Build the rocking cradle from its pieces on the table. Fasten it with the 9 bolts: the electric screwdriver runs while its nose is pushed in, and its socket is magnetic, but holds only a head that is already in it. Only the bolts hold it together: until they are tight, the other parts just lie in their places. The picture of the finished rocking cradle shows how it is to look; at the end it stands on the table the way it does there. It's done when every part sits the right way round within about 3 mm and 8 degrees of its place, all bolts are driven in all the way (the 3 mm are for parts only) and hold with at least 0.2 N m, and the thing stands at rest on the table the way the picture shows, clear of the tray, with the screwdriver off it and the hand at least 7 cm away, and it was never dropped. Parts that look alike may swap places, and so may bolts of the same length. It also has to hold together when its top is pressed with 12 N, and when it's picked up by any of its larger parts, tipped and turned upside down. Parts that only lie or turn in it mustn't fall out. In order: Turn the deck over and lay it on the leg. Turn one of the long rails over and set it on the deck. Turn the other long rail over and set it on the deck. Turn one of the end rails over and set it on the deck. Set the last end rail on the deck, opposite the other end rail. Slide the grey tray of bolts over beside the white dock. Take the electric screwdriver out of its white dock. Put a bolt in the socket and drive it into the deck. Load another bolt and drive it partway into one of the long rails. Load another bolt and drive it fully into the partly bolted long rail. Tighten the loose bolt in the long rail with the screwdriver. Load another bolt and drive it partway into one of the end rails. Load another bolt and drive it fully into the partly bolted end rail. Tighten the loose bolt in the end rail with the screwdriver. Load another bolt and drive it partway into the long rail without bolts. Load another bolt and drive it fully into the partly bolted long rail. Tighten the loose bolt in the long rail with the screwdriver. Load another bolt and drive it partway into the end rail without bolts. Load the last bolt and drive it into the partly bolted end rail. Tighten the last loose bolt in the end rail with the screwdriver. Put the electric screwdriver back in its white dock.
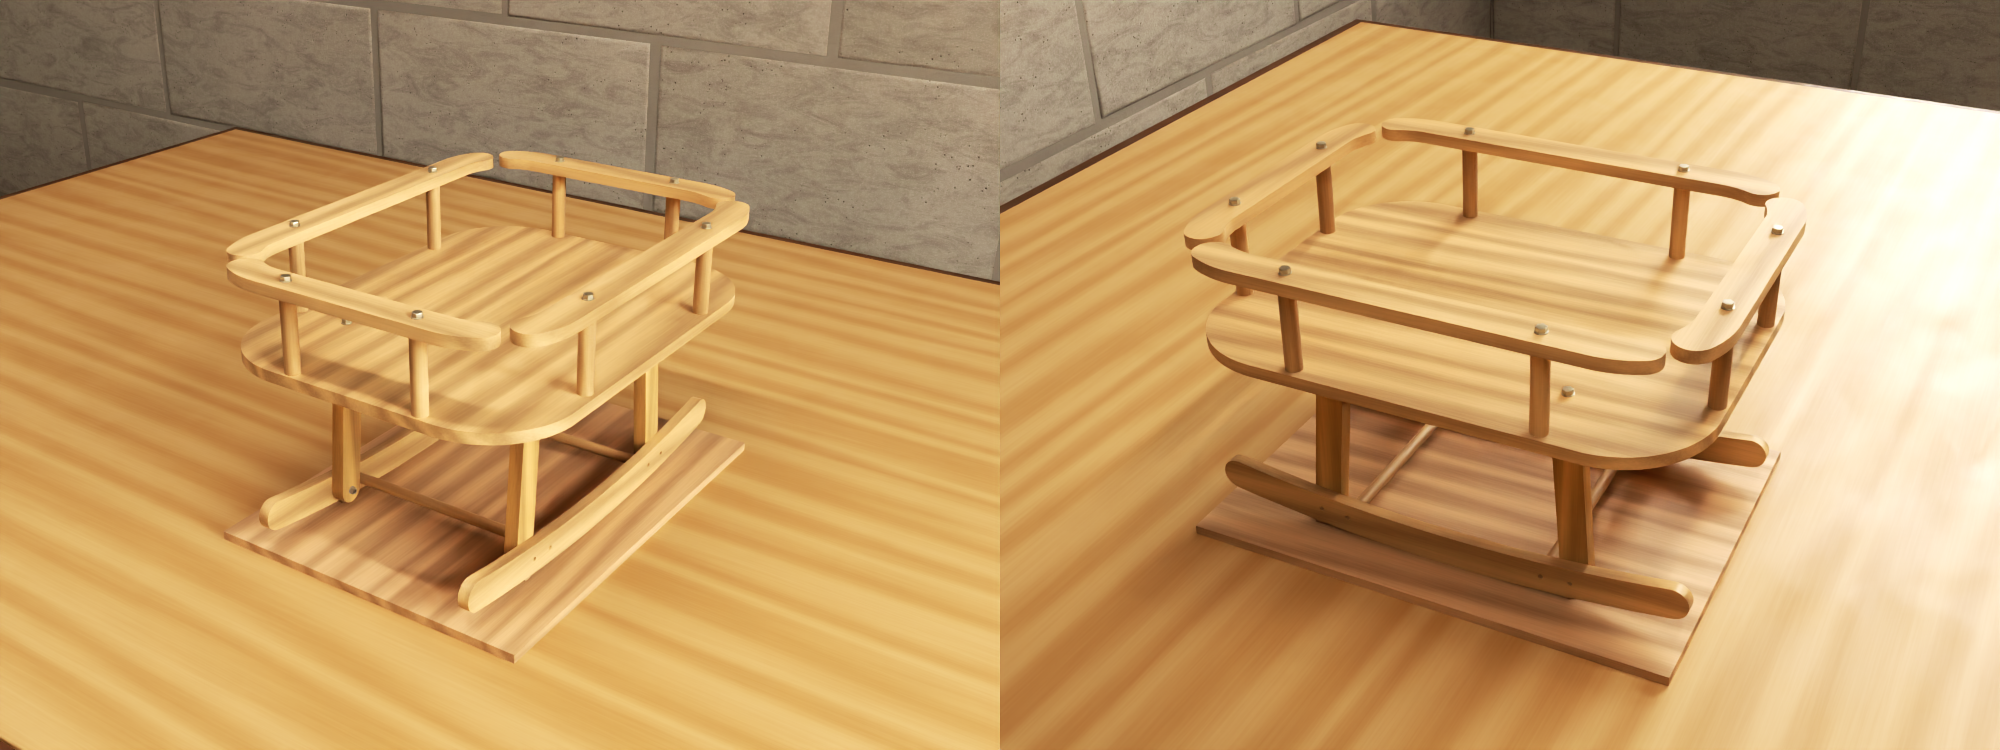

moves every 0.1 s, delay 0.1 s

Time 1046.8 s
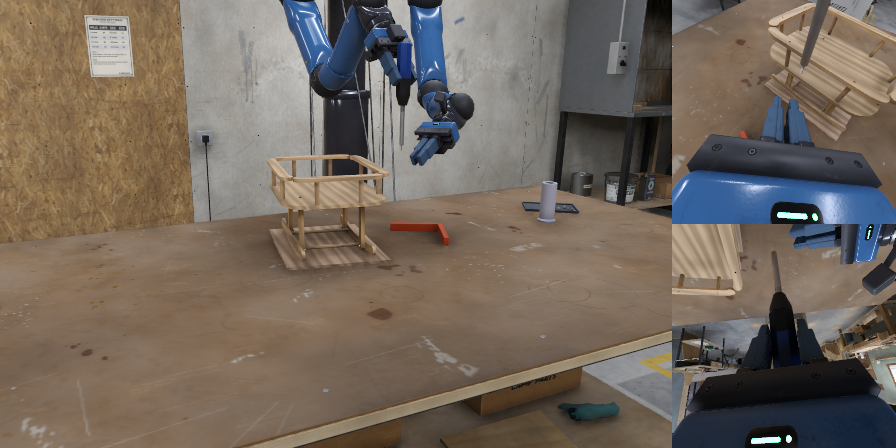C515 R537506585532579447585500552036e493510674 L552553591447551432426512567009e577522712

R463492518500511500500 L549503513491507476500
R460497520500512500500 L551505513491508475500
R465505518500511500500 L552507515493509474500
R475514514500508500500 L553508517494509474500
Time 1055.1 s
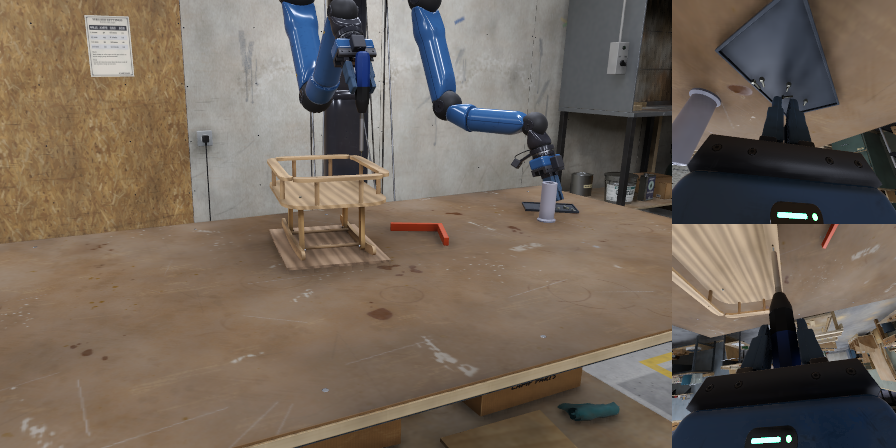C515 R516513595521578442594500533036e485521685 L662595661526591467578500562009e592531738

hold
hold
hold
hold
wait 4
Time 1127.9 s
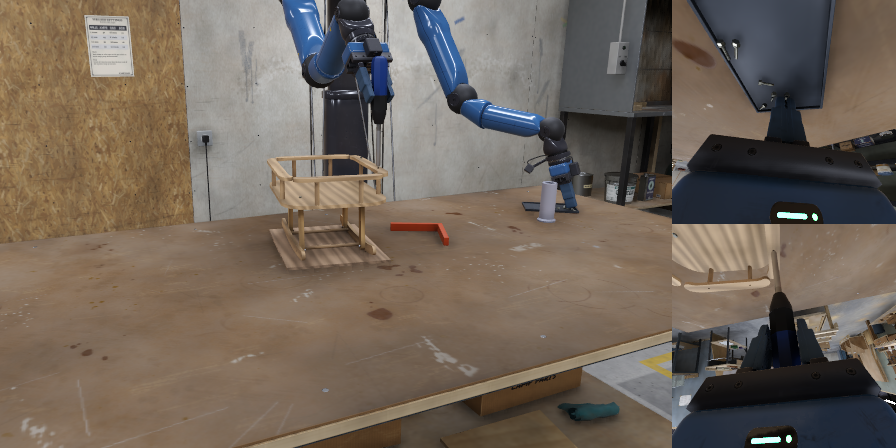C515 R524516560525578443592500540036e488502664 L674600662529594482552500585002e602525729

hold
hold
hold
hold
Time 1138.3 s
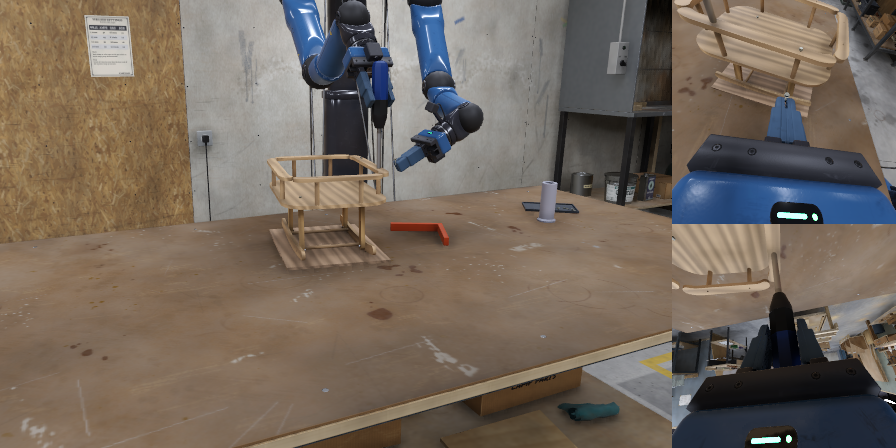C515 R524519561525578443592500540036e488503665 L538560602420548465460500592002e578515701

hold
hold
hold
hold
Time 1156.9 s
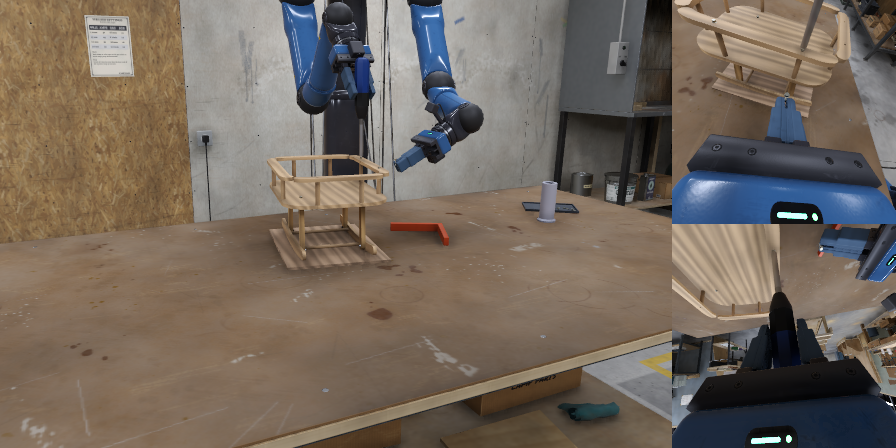C515 R516517595526578444591500541036e483522687 L538560602420548465460500592002e578515701

R500501501
R500502502
R500504501
R500505500
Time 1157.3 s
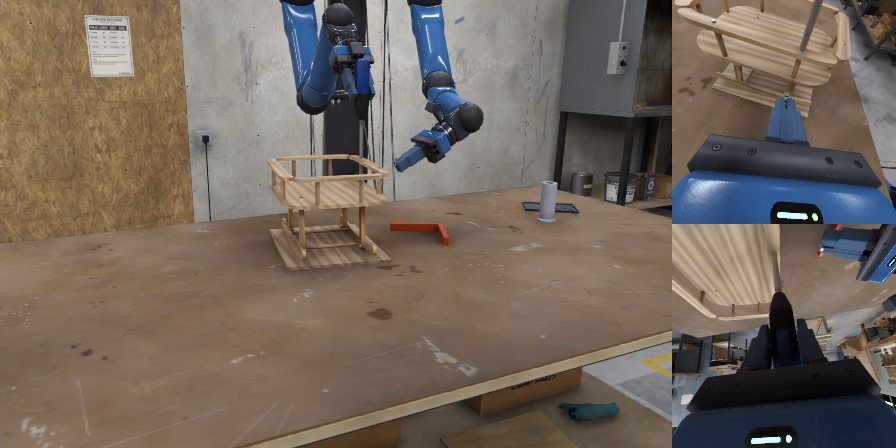C515 R516517596526578443591500541036e482523688 L538560602420548465460500592002e578515701

R500505500 L500500500
R499506501
R499505501
R500505500
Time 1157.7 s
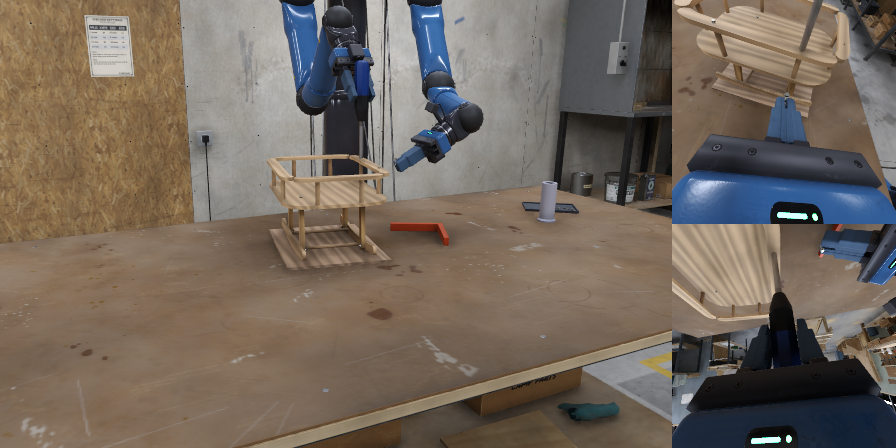C515 R516518596526578443591500541036e482523688 L538560602420548465460500592002e578515701

hold
R500504500
R499504500
hold
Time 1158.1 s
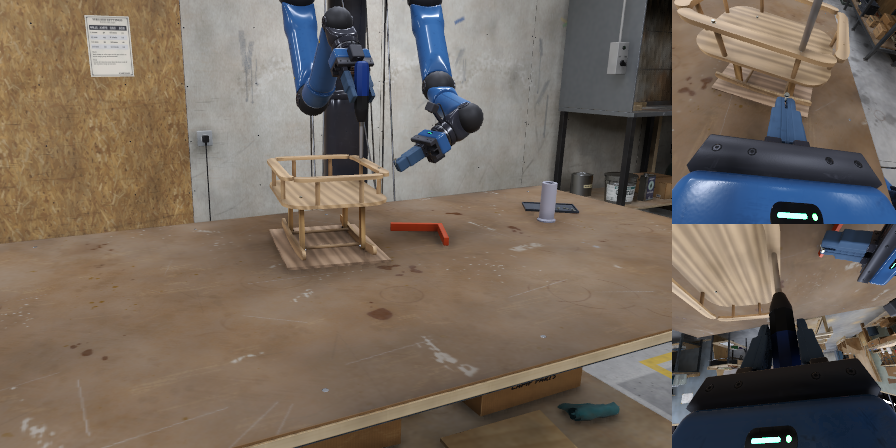C515 R516518596526578443591500541036e482523688 L538560602420548465460500591002e578515701

hold
hold
hold
R500505500
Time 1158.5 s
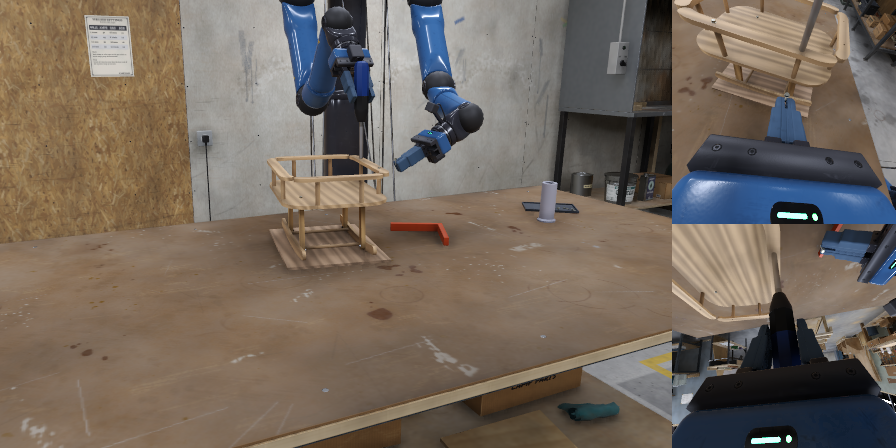C515 R516518596526578443591500541036e482523688 L538560602420548465460500592002e578515701

hold
hold
R500504500
hold
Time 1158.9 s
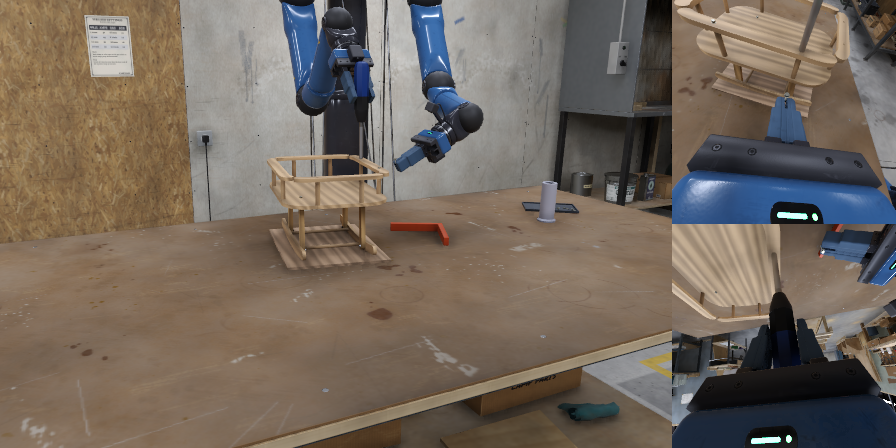C515 R516519596526578443591500541036e482524689 L538560602420548465460500592002e578515701

hold
hold
hold
hold
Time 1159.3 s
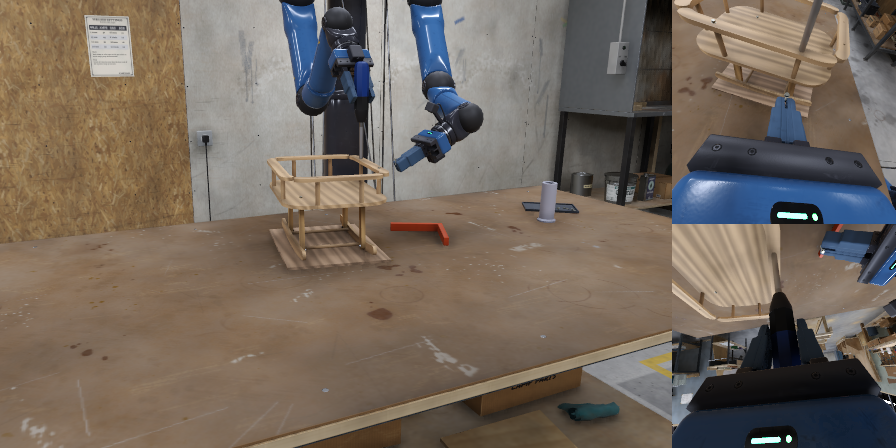C515 R516519596526578443591500541036e482523688 L538560602420548465460500592002e578515701

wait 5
R500503500
R500501500501497500500
R500498500501494500500
R500497500501495500500
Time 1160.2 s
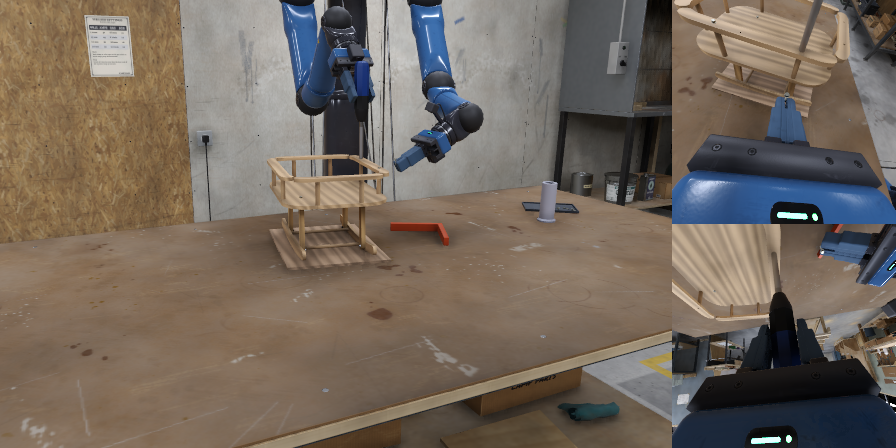C515 R516518596529578444589500545036e482523688 L538560602420548465460500592002e578515701

R499497500
R499495501
R499494502
R499492502
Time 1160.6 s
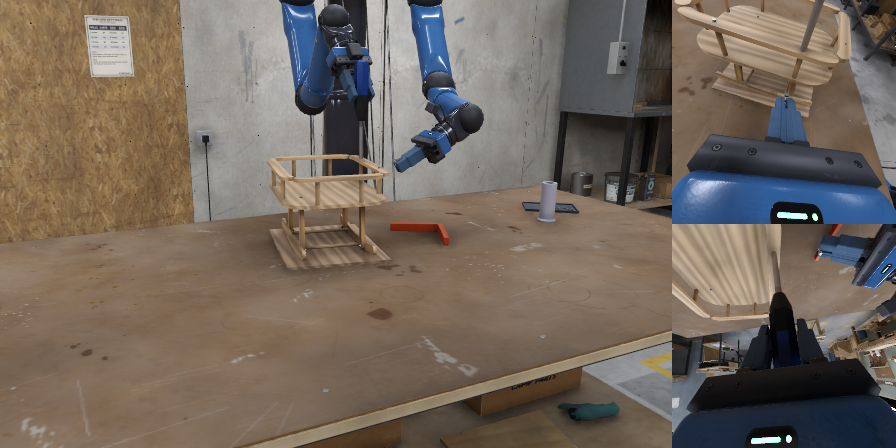C515 R516517595529578445588500547036e481523687 L538560602420548465460500592002e578515701

R500493502
hold
hold
hold
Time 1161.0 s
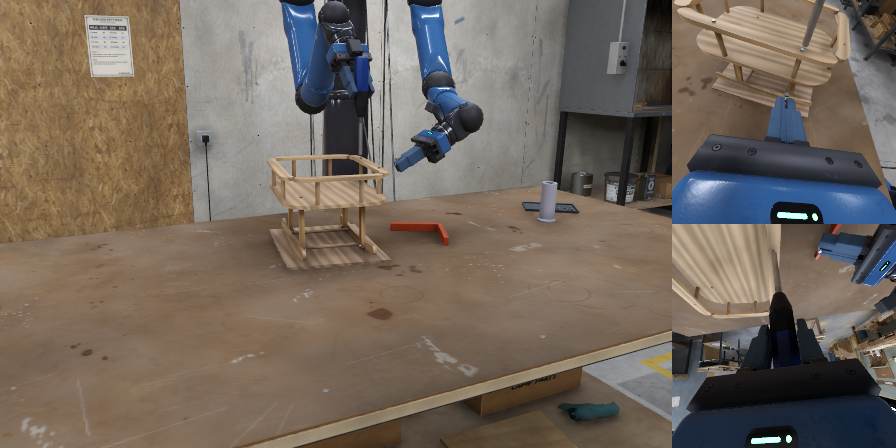C515 R516516596529578445588500547036e482522686 L538560602420548465460500592002e578515702

hold
hold
hold
hold
hold
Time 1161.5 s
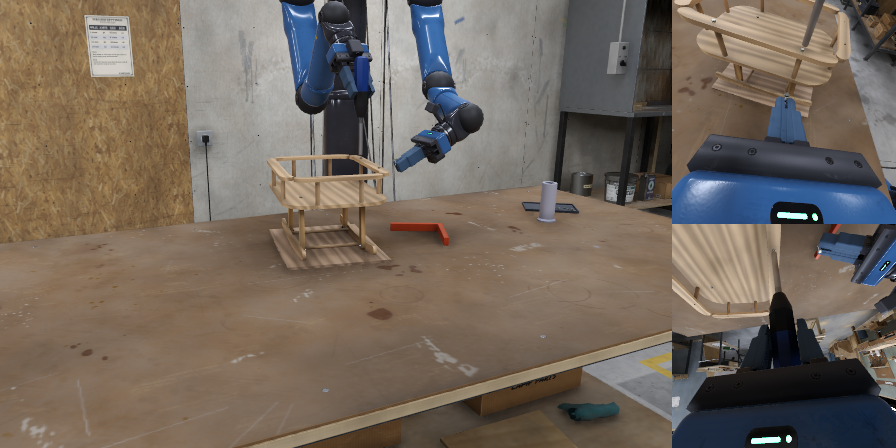C515 R516516596529578445588500547036e482522686 L538560602420548465460500592002e578515701

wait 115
R501496501 L500500501500499500500
R503488502500501500500 L500502501500495500500
R509482503 L500502501500491500500
R521482505500502501500 L500500501500489500500
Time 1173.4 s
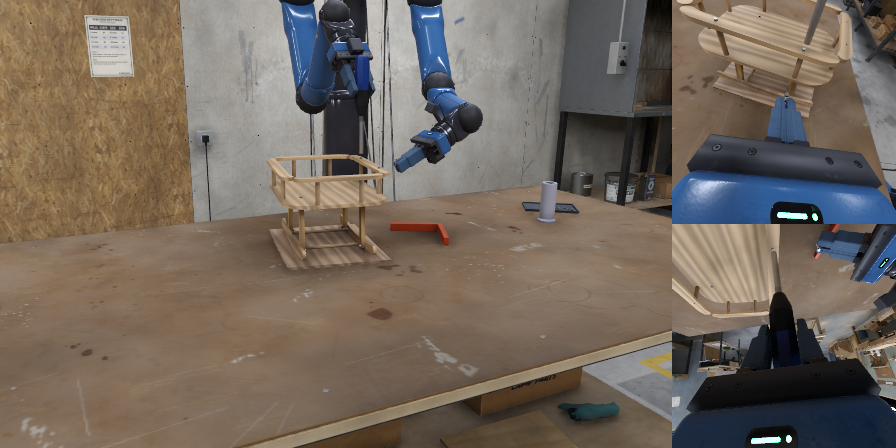C515 R517513596529578445589500546036e483521684 L538561602422549461455500589002e577518705

R531485507500504501500 L500497502500490500500
R536487508500505500500 L500492502499494501500
R534492508500504499500 L500491501
R525503506500503499500 L500494501
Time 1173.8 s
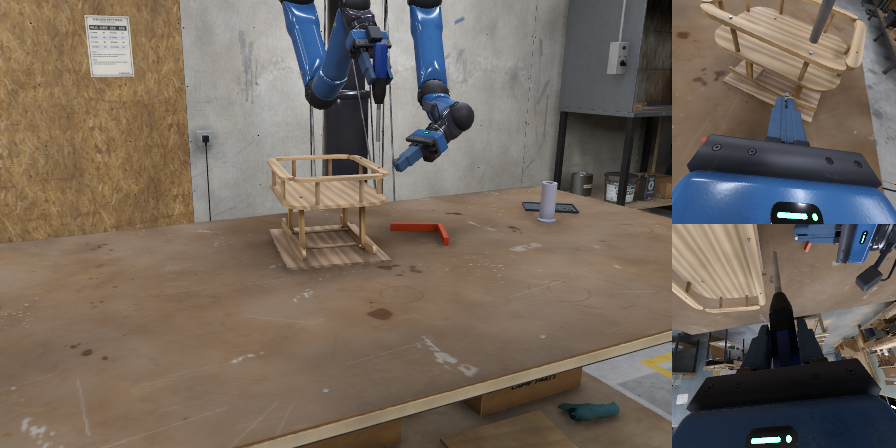C515 R531507599525579444591500541036e493517683 L538559602427548451444500583002e576522711

R515512504 L499497501
R506513503499501500500
R501510502 L499499500
R500505501
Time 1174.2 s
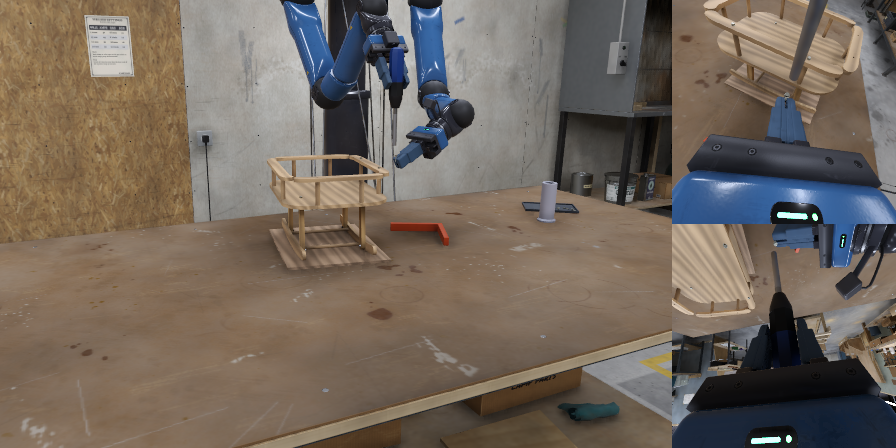C515 R537512600524579443592500539036e494519686 L538558602427548451445500583002e576522711

hold
hold
R500499501
hold
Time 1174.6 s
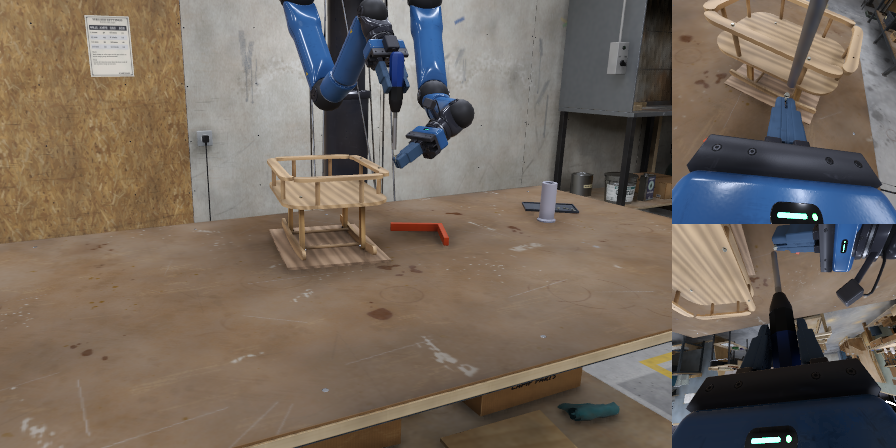C515 R537513600524579443592500539036e493520687 L538558602427548451445500583002e576522711

hold
L499499501
hold
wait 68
L499497500
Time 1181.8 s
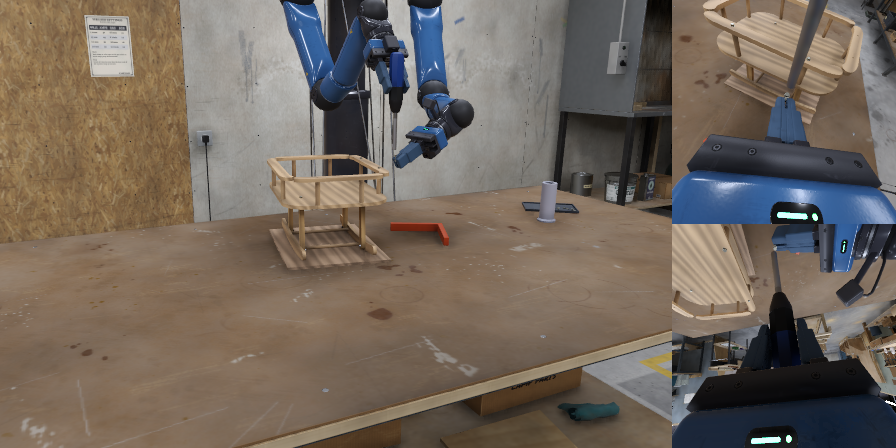C515 R537513600524579443592500539036e493520687 L538557602427548451445500583002e576522711

L497495500
L497495500
L499495501500499500500
L500495501
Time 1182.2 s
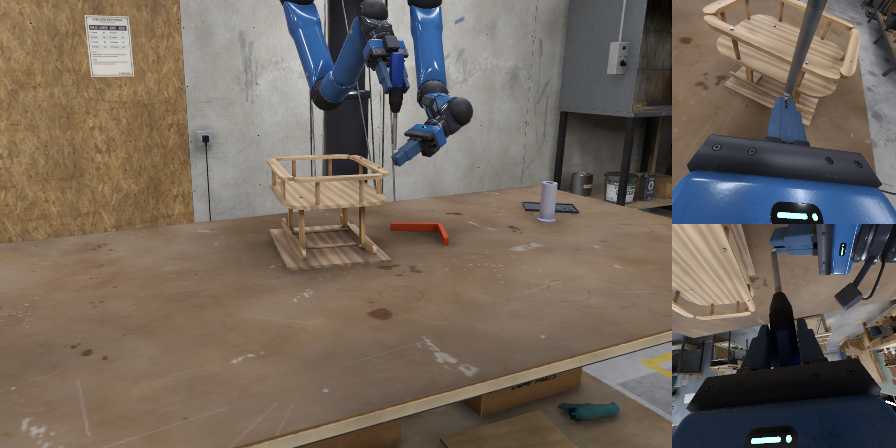C515 R537513600524579443592500539036e493520687 L537556602427548451444500583002e575522711

L500497501
L500498500
L501498500
L500497500
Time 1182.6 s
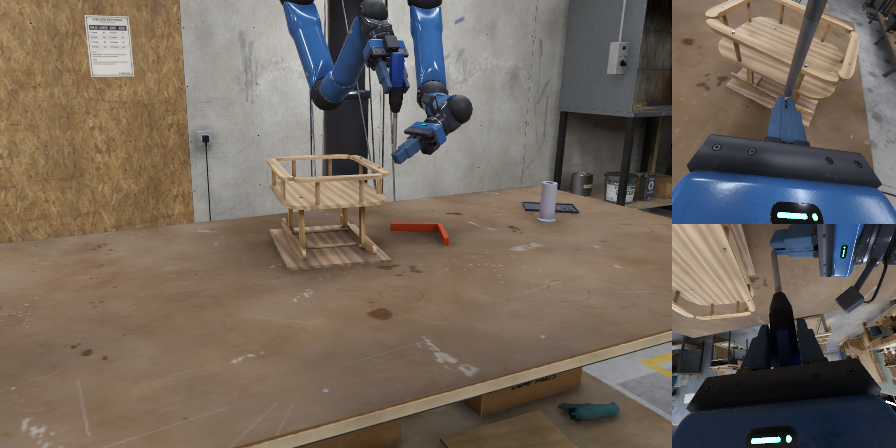C515 R537513600524578443592500539036e493520687 L537555602427548451444500583002e575522712

hold
L499497501
R500499501
hold
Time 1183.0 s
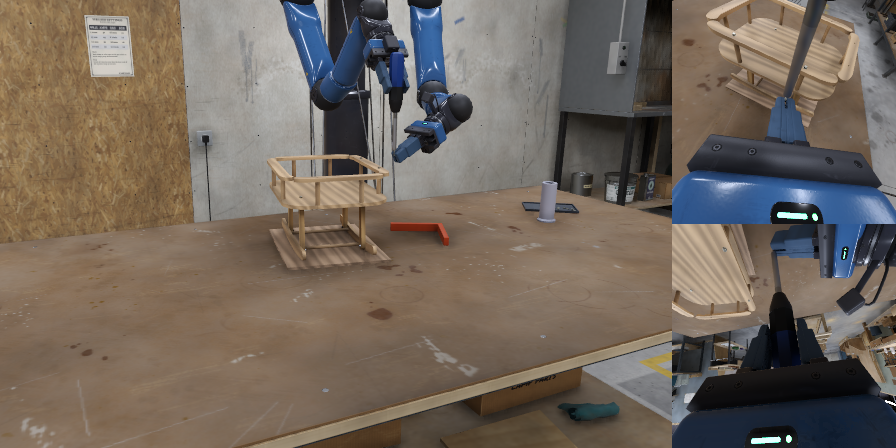C515 R537513600524578443592500538036e493520687 L537554602428548451444500583002e575522712

hold
L500498500
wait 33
L499500501500500501515
L499500501500500501508
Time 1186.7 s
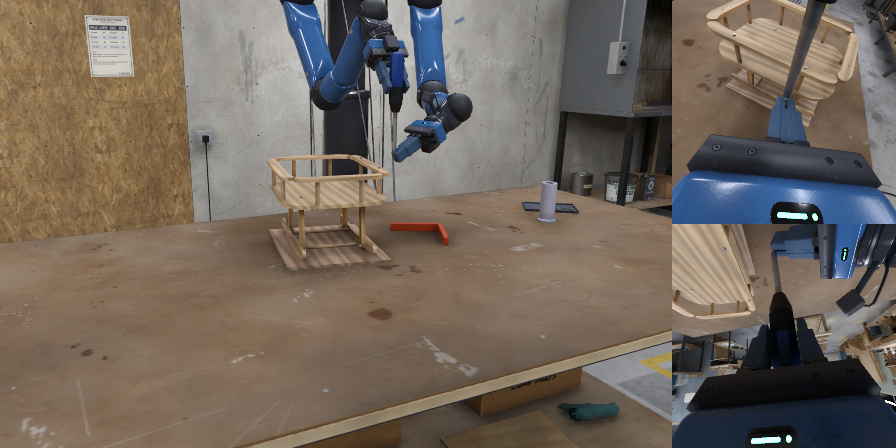C515 R537513600524578443592500538036e493520687 L537554602427548451444500583002e575522712

hold
L500499500
hold
hold
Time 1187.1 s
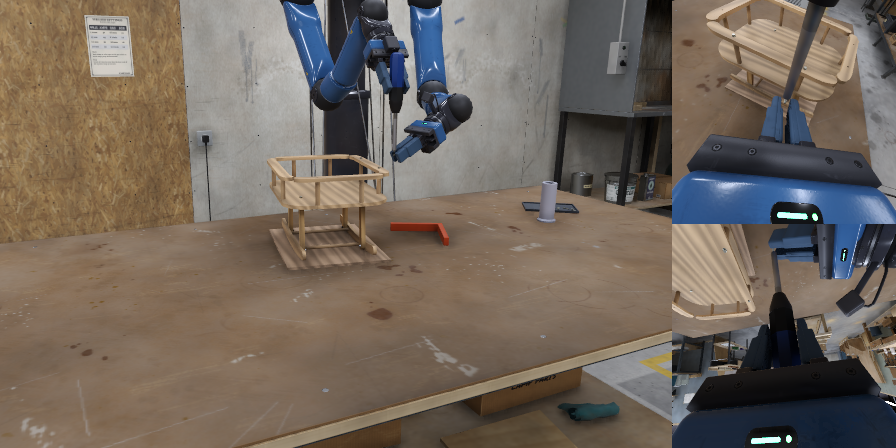C515 R537513600524579443592500539036e493520687 L536554602427548451444500583009e575522711

L501500501
R500492501 L504501504
R499486501 L509502507499500499500
R492484501500502500500 L519499508497501496500
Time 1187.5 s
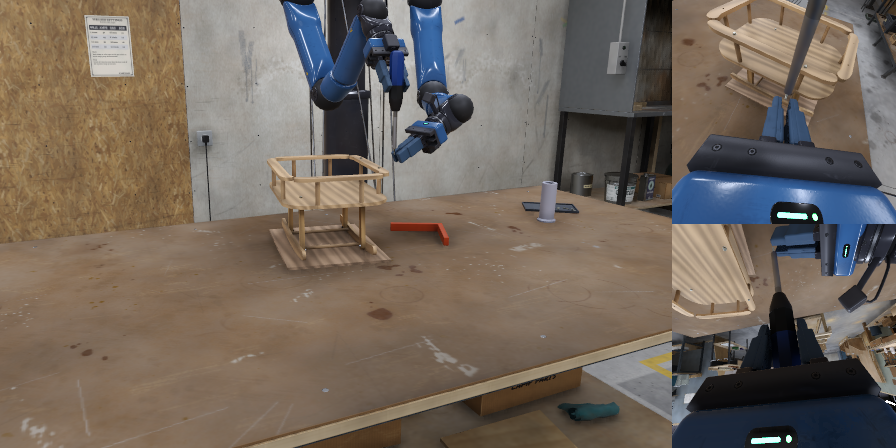C515 R536511600524579443592500539036e494519686 L539554603427548450444501583009e576523713

R483483501499504500500 L529495507495502492500
R469482503498507499500 L541497505492502487500
R457483505498510499500 L550503505490503482500
R453487507498511499500 L553507506489504479500
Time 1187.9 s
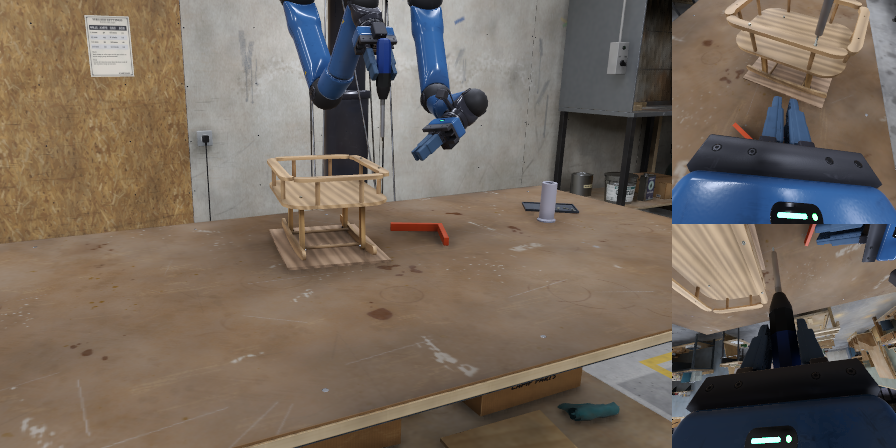C515 R523504601518577439596500529036e491519684 L556554606436555447449520584009e580525717

R453491508498511500500 L554508506490504477500
R453497511499512500500 L554509507492504477500
R455502513499512500500 L554509507493505477500
R464513514501509500500 L554508508494506477500
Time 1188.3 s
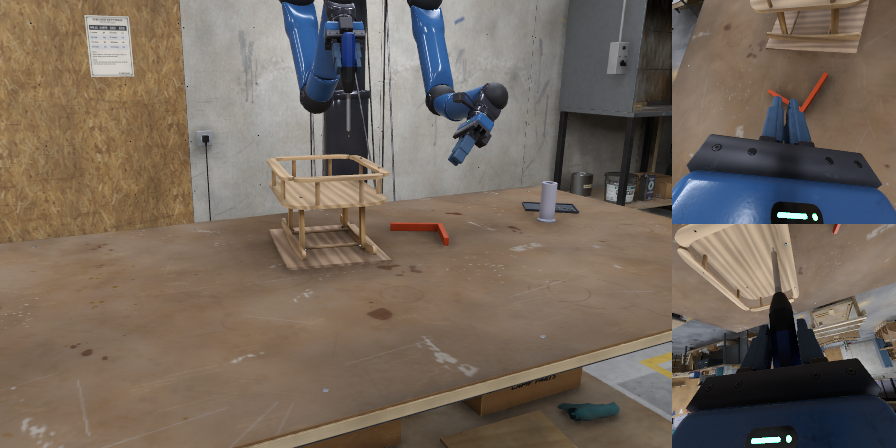C515 R503502605508576435599500511036e483523688 L581558609453568443467547582009e585526719

R475523513503506500500 L554508510495506477500
R488524509503503501500 L554508511496506477500
R497518504502501501500 L555508513498507477500
R501509502 L553509516500507477500
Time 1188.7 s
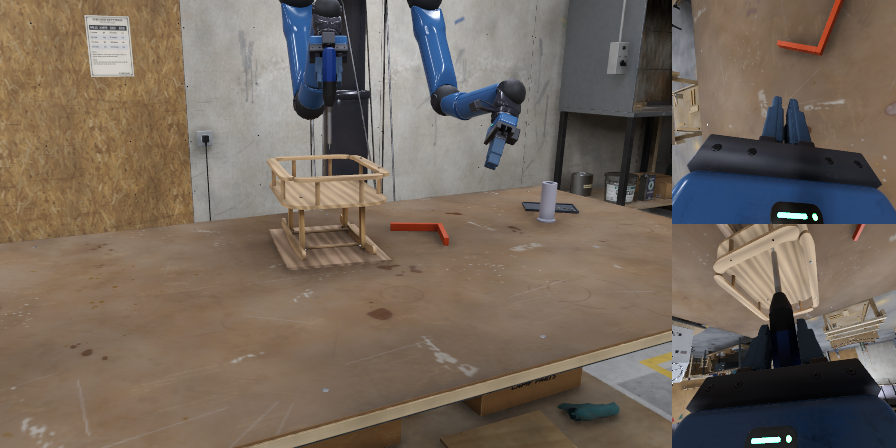C515 R496512609504578438600500506036e479527695 L605562615473577443495558581009e589526721

L551509520501507478500
L551509524502507478500
L553508525503507479500
R500498501 L552507526505507480500
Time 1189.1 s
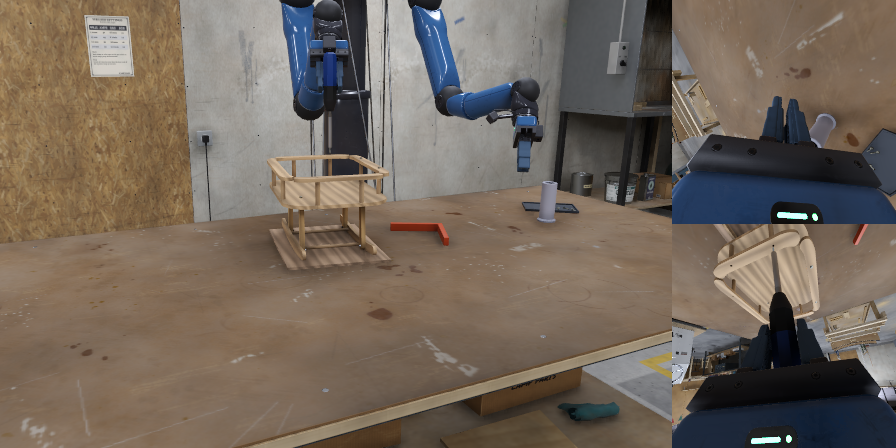C515 R496513609504579438600500506036e479527696 L628566625493585447523553582009e593527725

L550506526506507481500
L548508528507508481500
L546510530508508482500
L544513531509507483500
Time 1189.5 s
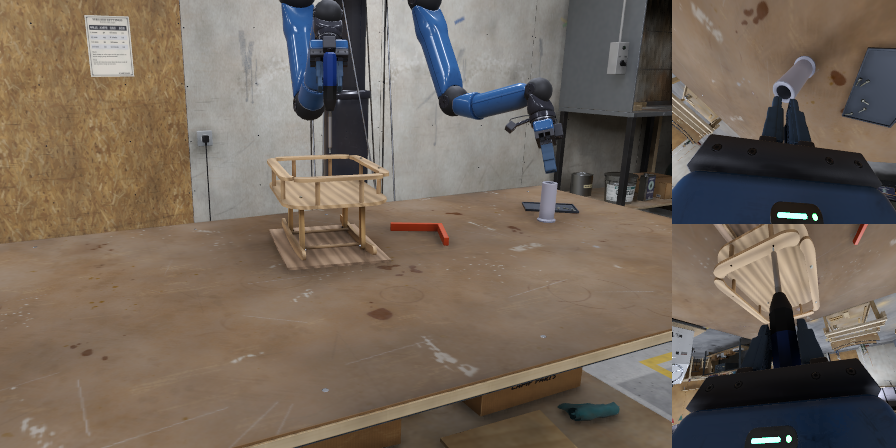C515 R496513609504579438600500506036e479527695 L650570638512589456546534582009e596527728

L542515532510507484500
L539520531510507485500
L535526529510506487500
L526534526509505490500
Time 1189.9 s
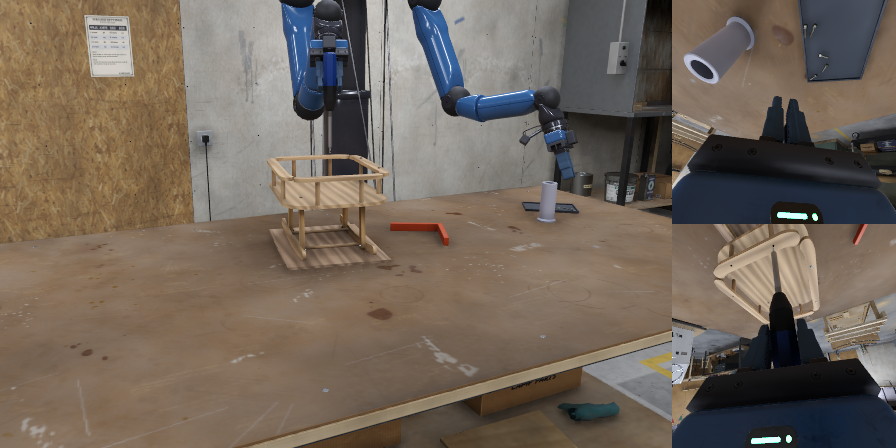C515 R496513609504579438600500506036e479527695 L668579652527591468560510580009e598527730

L517539521507504493500
L508534513504502496500
L502524506
L499513502
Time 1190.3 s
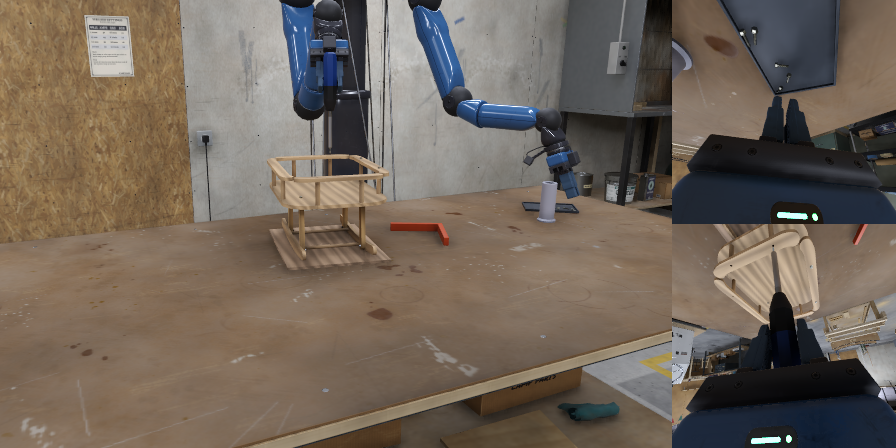C515 R496513609504579438600500506036e479527695 L672594658532591474564500577009e599527731

hold
L499500500
hold
hold
hold
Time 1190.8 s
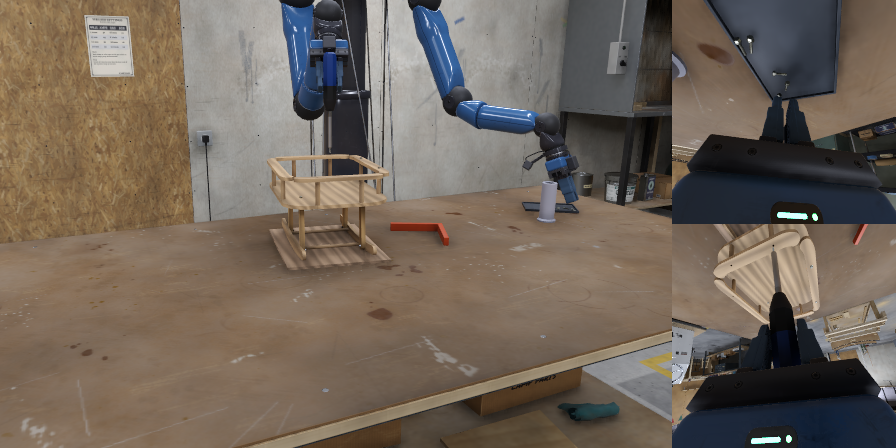C515 R496513609504579438600500506036e479527695 L672595658532591473563500577009e599527731

hold
hold
hold
hold
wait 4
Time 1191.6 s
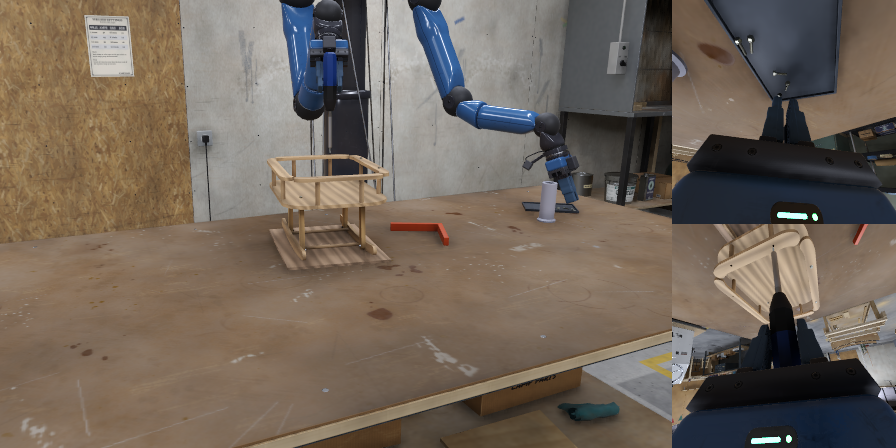C515 R496513609504579438600500506036e479527695 L672595658532591473563500577009e599527731

hold
hold
hold
hold
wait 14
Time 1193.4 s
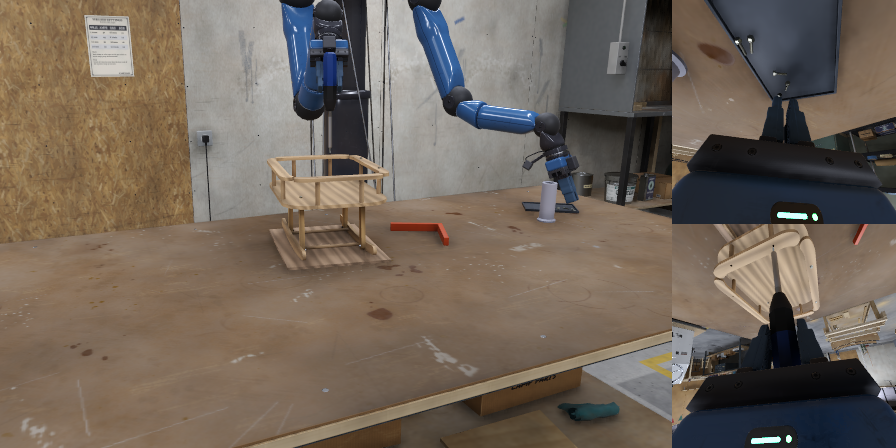C515 R496513609504579438600500506036e479527695 L672595658532591473563500577009e599527731

hold
hold
hold
hold
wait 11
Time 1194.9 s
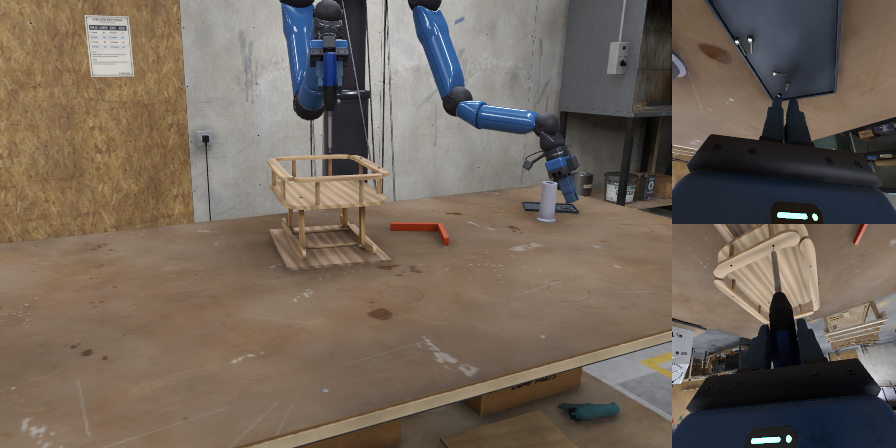C515 R496513609504579438600500506036e479527695 L672595658532591473563500577009e599527731

hold
hold
hold
hold
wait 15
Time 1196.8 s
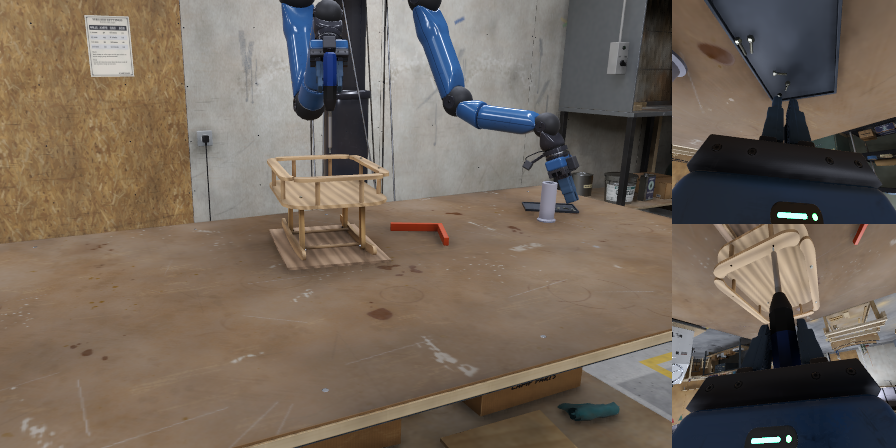C515 R496513609504579438600500506036e479527695 L672595658532591473563500577009e599527731

hold
hold
hold
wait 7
L500501501
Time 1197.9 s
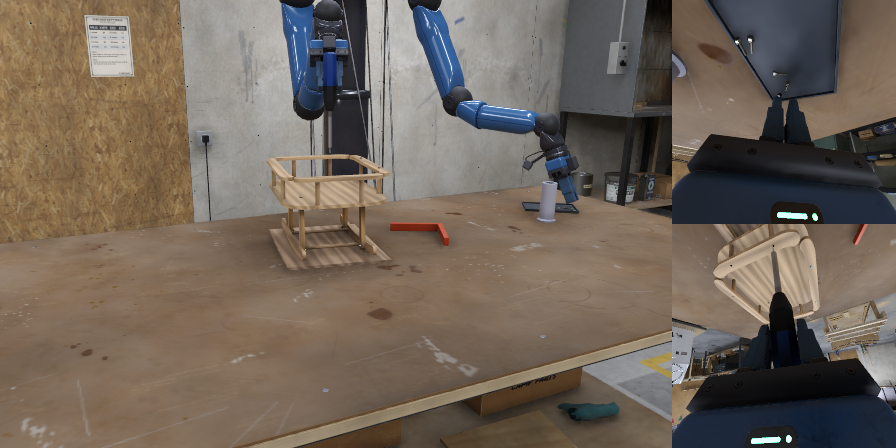C515 R496513609504579438600500506036e479527695 L672595658532591473563500577009e599527731

R500500501 L500504501500499500500
R501501502 L499506500500498500500
L499506500500498500500
R500499501 L499506501
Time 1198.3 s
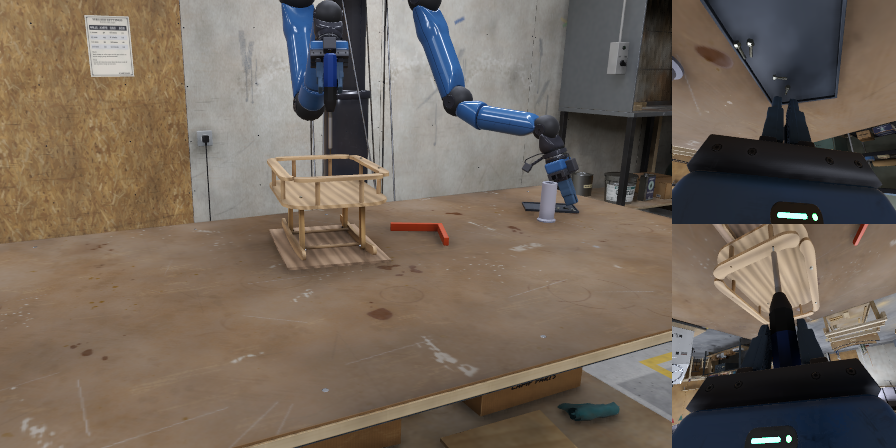C515 R497514609504579438600500506036e479528696 L672597658533591474562500579009e599527731

R500500500 L500505501499499500500
L500504500
R499500501 L500503501
R499500501 L500501500
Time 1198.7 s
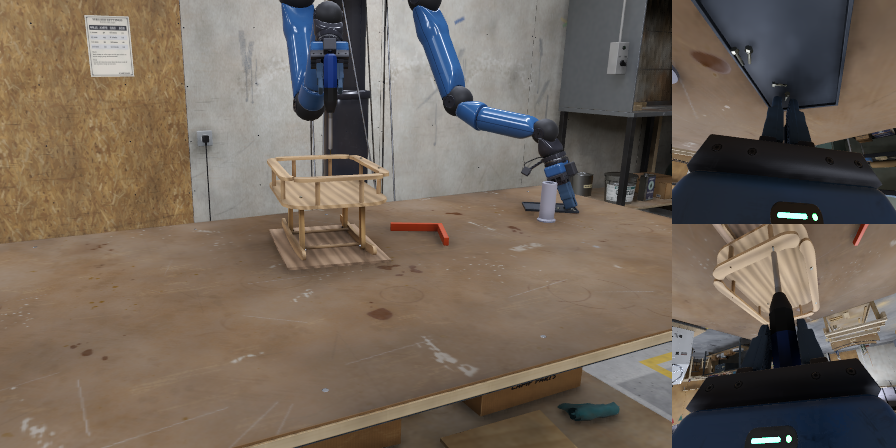C515 R496514609504579438600500506036e479528696 L672599658533591474561501579009e599527731

R500500501 L500501500
R500501501
R500501501
R500500501
